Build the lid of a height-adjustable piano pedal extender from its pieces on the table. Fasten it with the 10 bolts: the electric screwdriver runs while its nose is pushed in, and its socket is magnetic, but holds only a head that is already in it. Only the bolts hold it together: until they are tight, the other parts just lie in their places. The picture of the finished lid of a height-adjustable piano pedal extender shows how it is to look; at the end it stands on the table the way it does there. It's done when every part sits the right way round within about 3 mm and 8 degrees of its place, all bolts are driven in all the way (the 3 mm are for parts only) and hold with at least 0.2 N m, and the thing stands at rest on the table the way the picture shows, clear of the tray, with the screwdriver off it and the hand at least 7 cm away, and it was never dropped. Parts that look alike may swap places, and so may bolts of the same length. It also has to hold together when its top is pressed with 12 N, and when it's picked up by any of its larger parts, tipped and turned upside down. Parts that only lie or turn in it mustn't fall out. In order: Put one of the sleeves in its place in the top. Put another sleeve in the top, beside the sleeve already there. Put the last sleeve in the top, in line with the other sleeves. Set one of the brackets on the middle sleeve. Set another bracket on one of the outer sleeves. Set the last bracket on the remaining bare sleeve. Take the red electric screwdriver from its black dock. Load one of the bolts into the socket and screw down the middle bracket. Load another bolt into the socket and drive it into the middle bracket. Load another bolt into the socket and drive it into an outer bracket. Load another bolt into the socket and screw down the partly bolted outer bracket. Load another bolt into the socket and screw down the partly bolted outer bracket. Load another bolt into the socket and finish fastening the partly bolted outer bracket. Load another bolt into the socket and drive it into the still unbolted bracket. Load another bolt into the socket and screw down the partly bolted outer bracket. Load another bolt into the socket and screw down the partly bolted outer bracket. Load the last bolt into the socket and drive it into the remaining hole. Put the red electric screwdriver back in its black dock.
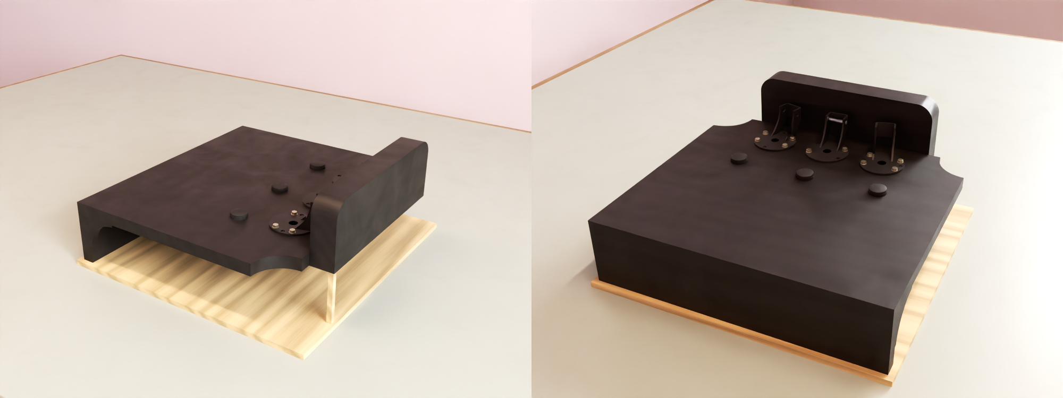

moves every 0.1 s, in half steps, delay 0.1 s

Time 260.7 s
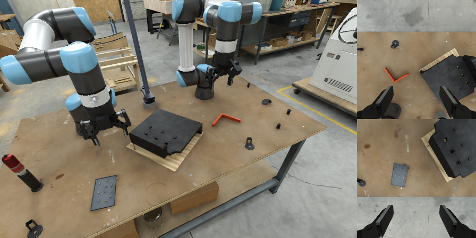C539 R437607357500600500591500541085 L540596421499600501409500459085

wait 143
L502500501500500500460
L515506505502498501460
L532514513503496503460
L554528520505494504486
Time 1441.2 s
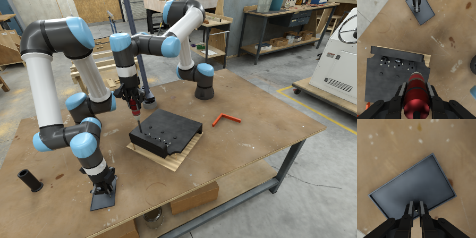C539 R415677352500600500534500594006 L442616420499600497407500538037

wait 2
R495500503
R489500507
R484498510
R484498511
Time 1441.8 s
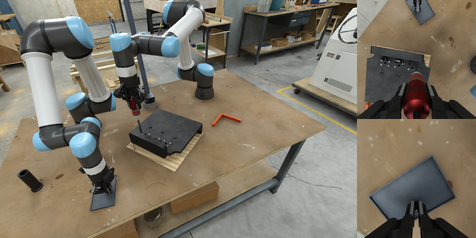C539 R413677353500600500534500594006 L442616420499600497407500538037

R486498512
R486500512500500500504
R489498507
hold
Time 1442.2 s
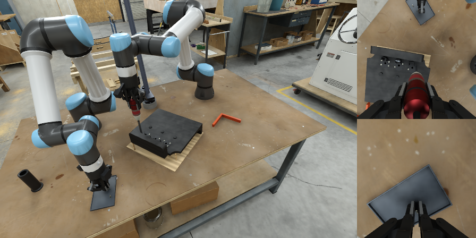C539 R410676355500600500535500594011 L442616420499600497407500538037

hold
hold
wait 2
R500494500
R500484500
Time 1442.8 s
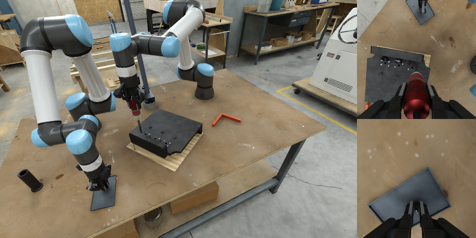C539 R410676355500600500535500594011 L442616420499600497407500538037

R508478496497500495500
R518480491497500489503
R520486492496500486503
R517490493497500489495
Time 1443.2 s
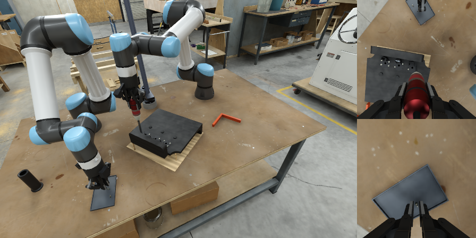C539 R412672354505600498534500594013 L442616420499600497407500538037

hold
R503500499499500497500
hold
hold
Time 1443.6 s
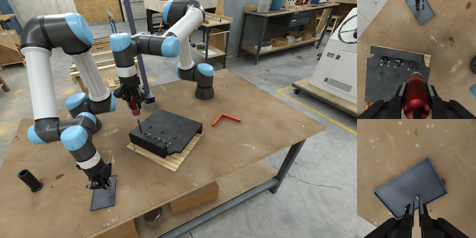C539 R414671354509600497534500594009 L442616420499600497407500538037

hold
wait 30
R502500501500496500500
R504502501500490500500
R506506502500484500500
